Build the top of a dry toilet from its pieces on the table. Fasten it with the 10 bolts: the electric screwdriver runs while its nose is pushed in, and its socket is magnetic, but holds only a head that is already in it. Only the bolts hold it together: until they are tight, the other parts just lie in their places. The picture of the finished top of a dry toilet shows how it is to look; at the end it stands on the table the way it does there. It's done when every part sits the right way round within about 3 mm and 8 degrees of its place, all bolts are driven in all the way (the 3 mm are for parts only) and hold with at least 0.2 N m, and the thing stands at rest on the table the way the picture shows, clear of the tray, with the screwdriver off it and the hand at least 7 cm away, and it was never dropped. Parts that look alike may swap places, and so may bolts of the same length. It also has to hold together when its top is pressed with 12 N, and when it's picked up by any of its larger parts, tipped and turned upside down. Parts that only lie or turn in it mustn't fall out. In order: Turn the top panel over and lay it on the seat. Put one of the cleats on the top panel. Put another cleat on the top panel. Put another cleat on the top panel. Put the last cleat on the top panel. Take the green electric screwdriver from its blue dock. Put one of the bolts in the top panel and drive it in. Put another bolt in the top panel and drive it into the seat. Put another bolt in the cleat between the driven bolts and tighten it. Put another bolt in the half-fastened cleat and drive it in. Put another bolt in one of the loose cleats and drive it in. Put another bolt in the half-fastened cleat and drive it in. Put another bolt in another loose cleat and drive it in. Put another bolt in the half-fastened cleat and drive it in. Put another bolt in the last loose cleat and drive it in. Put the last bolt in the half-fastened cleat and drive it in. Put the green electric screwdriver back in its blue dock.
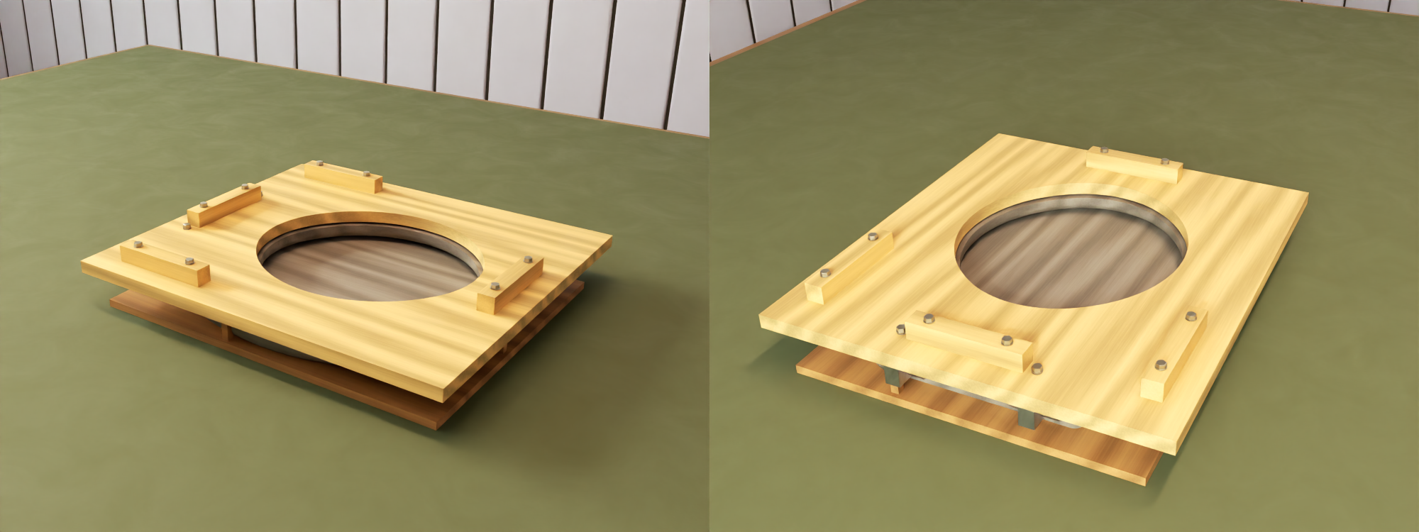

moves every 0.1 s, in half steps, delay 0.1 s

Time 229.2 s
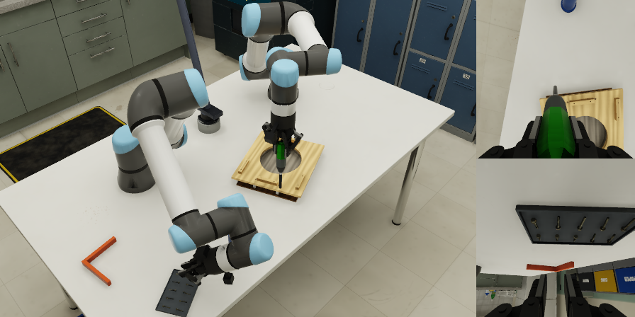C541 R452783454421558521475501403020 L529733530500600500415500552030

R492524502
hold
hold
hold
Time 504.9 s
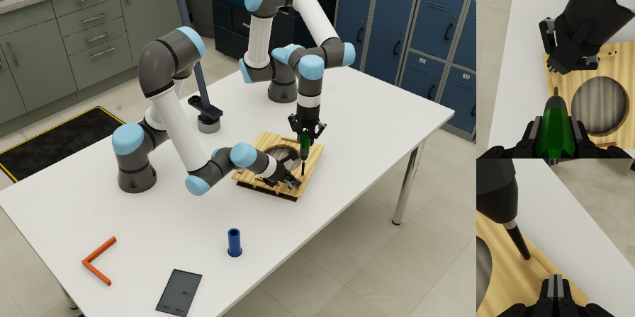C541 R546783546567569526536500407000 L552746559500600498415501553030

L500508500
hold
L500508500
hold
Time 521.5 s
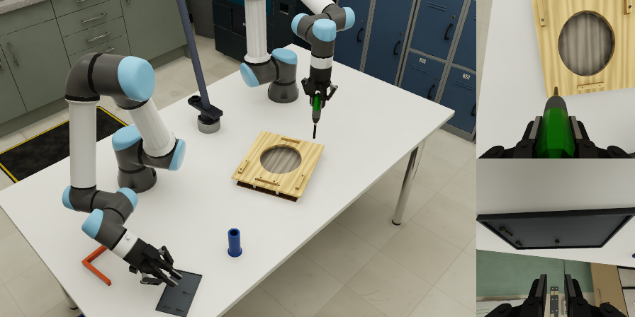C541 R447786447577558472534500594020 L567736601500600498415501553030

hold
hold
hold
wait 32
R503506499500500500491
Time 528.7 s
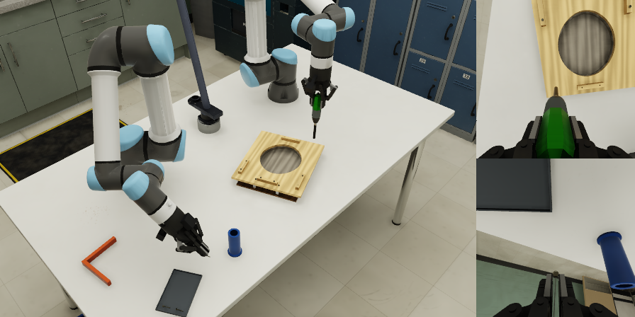C541 R469771465559578479527505596006 L567736601500600498415501553030

R565456565505492528500
R565458565505492528500
R563460564505492528500
R562460565505492528500
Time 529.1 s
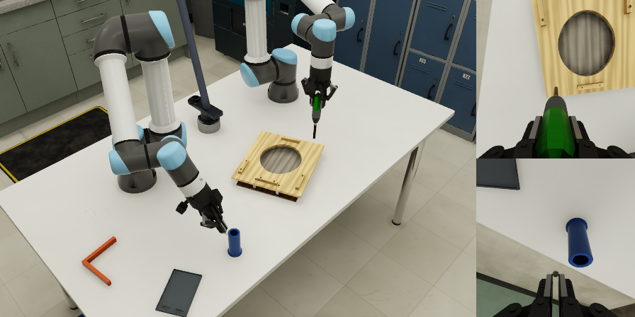C541 R483762480543589484520508598006 L567736601500600498415501553030

R562466565504492527500
R564472566504492527500
R567480566505494528500
R568486564505494528500
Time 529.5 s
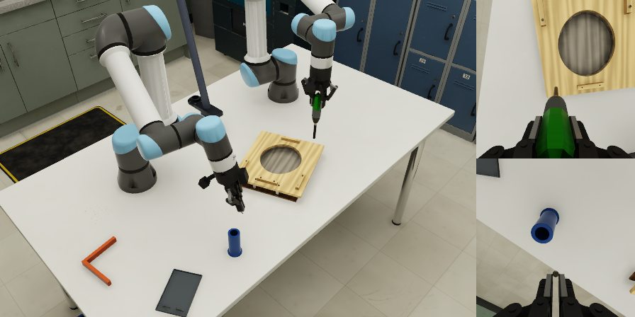C541 R497755494524596488513509599006 L567736601500600498415501552030

R566496563505492528500
R567506566505492528500
R570518567504492530500
R570526567504492530500
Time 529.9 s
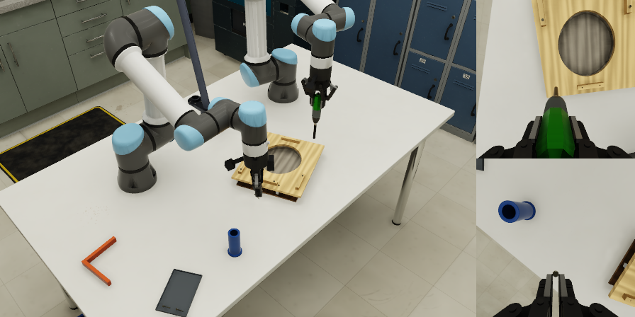C541 R513755510500600492505508600006 L567736601500600498415501552030

R572528568504492530500
R571526570505492528500
R571526575505492528500
R572526573505492528500
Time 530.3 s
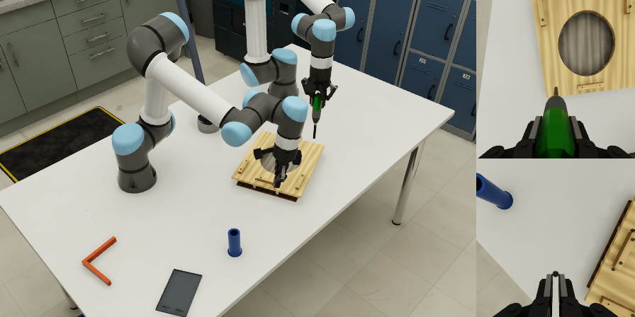C541 R527761523481598494498506600006 L567736601500600498415501553030

R572528573504492530500
R569530571506494531500
R564532566505494528500
R561534560505494525500
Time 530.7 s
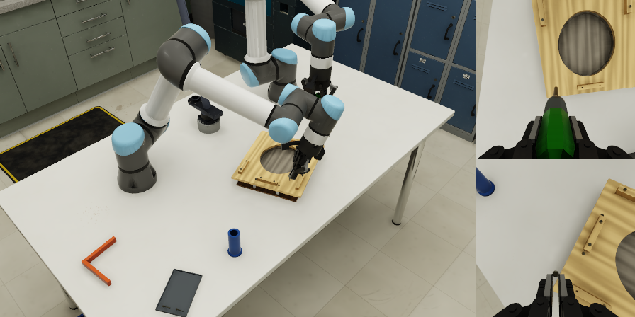C541 R542767539460592495492502600006 L567736601500600498415501553030

R546536545503496520500
R524544527503498511500
R508544511
R502536501502500501500
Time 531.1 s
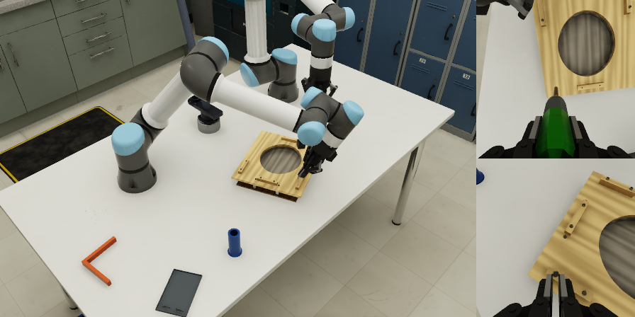C541 R550775548450586495489499599006 L567736601500600498415501553030

R499522497
R499510497
hold
hold
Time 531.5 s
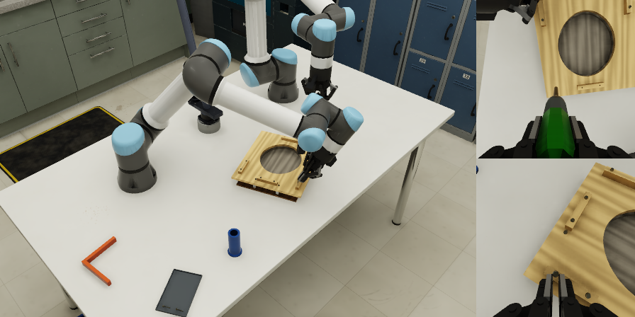C541 R550779548449586496489498599006 L567736601500600498415501553030

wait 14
R500502500
R501504498
R499506497
R497506496
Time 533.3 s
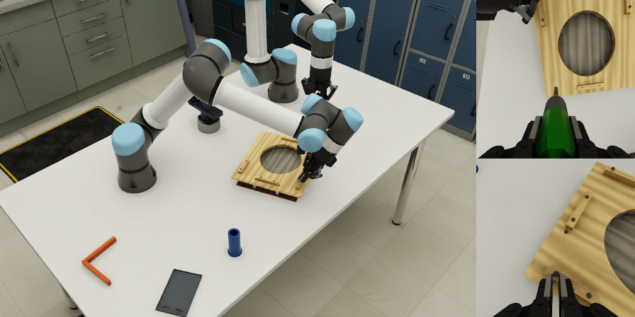C541 R550780548449586496489498599006 L567736601500600498415501553030

hold
R501504498
R501504498
R501506498
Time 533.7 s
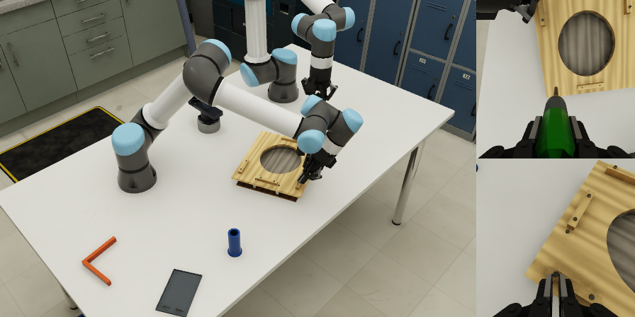C541 R550781547449586496489498599006 L567736601500600498415501553030

hold
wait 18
R500500500
R500498500
R500496500
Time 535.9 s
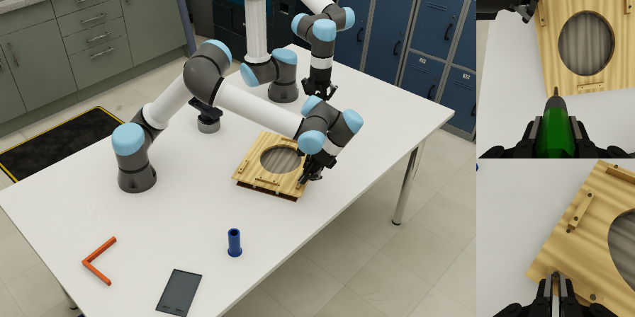C541 R550781547449586496489498599006 L567736601500600498415501553030

R502496501
hold
R502502501
R500504500
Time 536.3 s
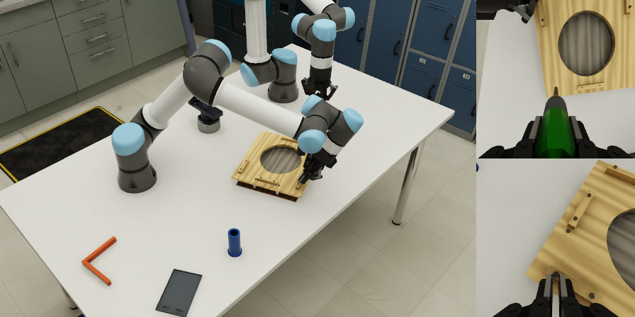C541 R550780547449586496489498599006 L567736601500600498415501553030

R500504500
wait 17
R500498500
R500496500
hold
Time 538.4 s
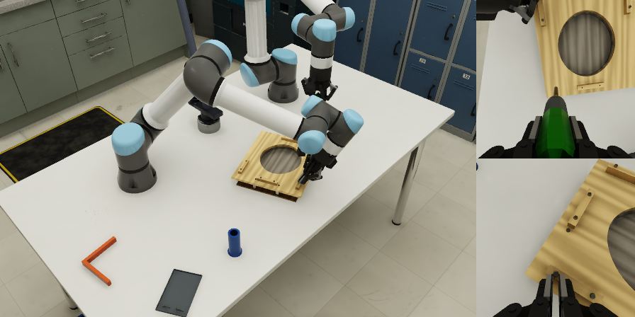C541 R550781547449586496489498599006 L567736601500600498415501553030

R500500500
R500504500
hold
R500502500
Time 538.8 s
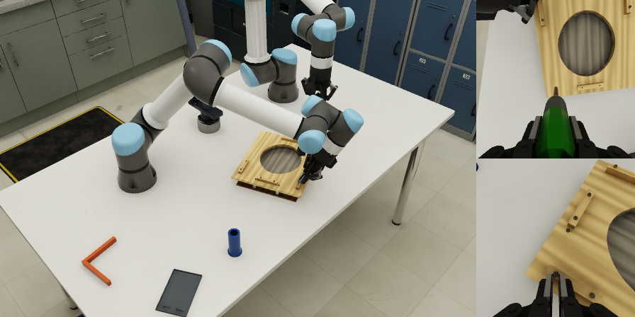C541 R550781547449586496489498599006 L567736601500600498415501553030

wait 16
R500498500
R498494499
R498490499
R501492498
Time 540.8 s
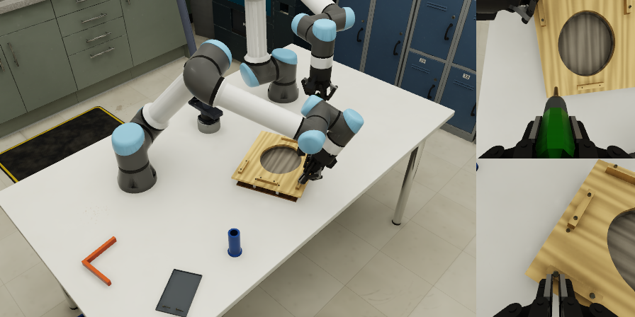C541 R550780547449586496489498599006 L567736601500600498415501553030

R500496500
hold
hold
hold
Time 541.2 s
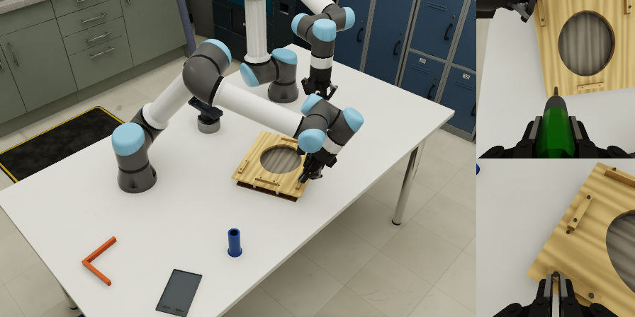C541 R550779547449586496489498599006 L567736601500600498415501553030

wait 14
R500502500
hold
R502504501
R502504501
R500504500
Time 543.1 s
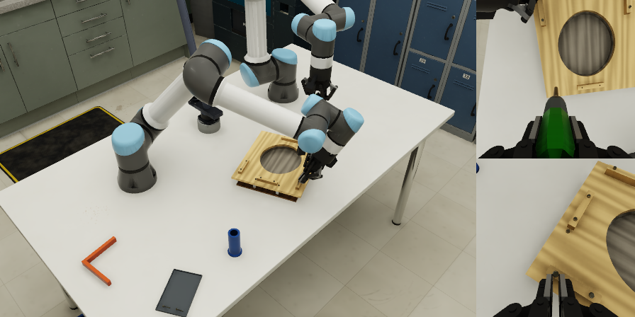C541 R550780547449586496489498599006 L567736601500600498415501553030

R501504498
R501504498
R500504500
hold
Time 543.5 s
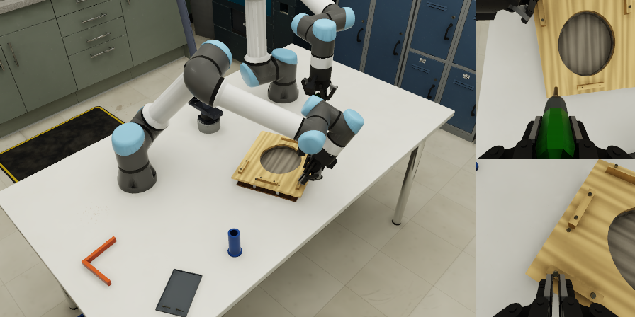C541 R550781547449586496489498599006 L567736601500600498415501553030

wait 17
R500496500
R500494500
hold
R498502499
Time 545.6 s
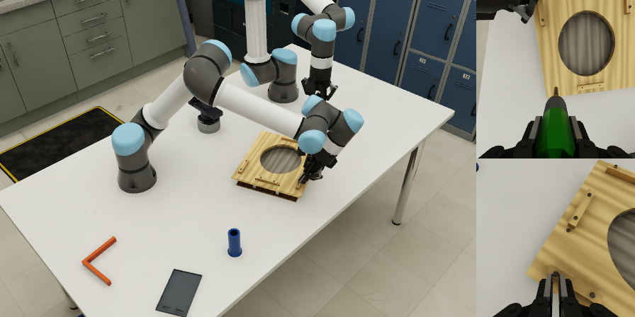C541 R551780547449586496489498599006 L567736601500600498415501553030

R500504500
hold
hold
R500502500
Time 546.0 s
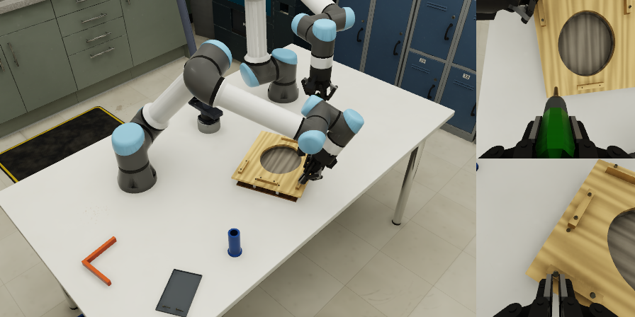C541 R550781547449586496489498599006 L567736601500600498415501553030

hold
R500500500
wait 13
R498494499
R498492499
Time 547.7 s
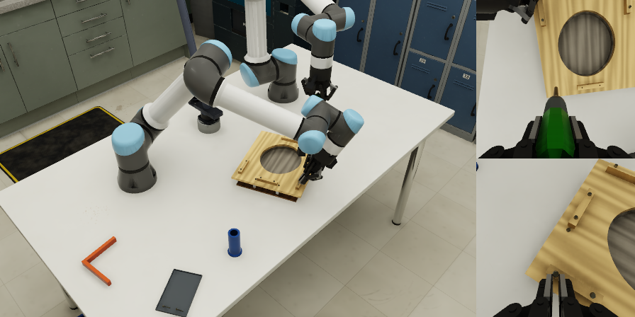C541 R550781547449586496489498599006 L567736601500600498415501553030

R501490498
R500494500
R500496500
hold
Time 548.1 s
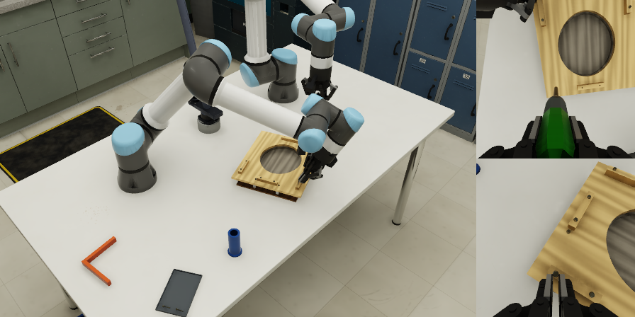C541 R550779547449586496489498599006 L567736601500600498415501553030

hold
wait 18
R502504501
R502506501
R499506502
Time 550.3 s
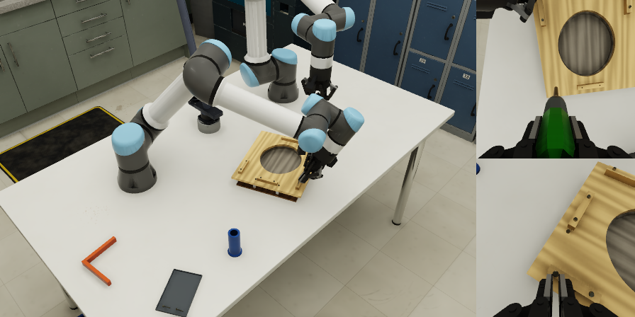C541 R551780547449586496489498599006 L567736601500600498415501553030

R499504502
R500504500
R500506500
hold
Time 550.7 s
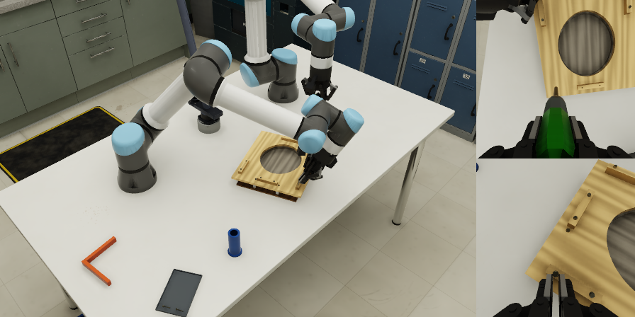C541 R551781547449586496489498599006 L567736601500600498415501553030

R499504502
R500502500
hold
hold
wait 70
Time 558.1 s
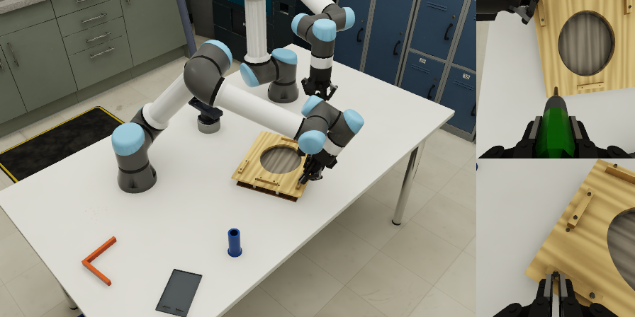C541 R550781547449586496489498599006 L567736601500600498415501553030

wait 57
R500500500
R500496500
R500498500
R500502500
R499506502
R500508500
